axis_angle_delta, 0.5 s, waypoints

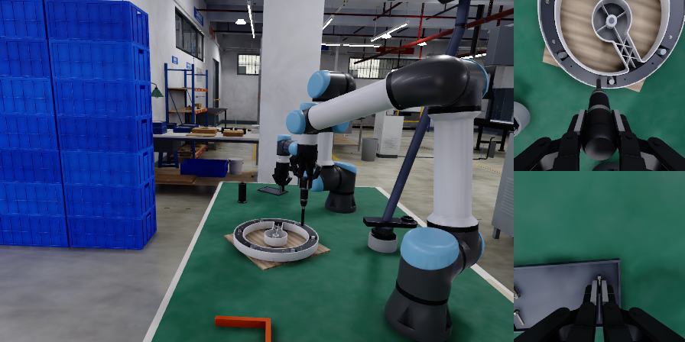R 339 -653 28, 0 1 -100, -77 64 0, 2. L 290 -77 217, 0 -1 -100, 77 -64 0, 29. Camera 462 1150 542, 1 -97 -23, -100 -2 3

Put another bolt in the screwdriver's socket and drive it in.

right position: 0.2 0.5 2.8; rotation: -0.14 0.86 -0.50 4.0; gripper: 0.0
left position: 0.0 0.0 -0.3; rotation: 0.16 -0.98 0.12 0.2; gripper: 0.0
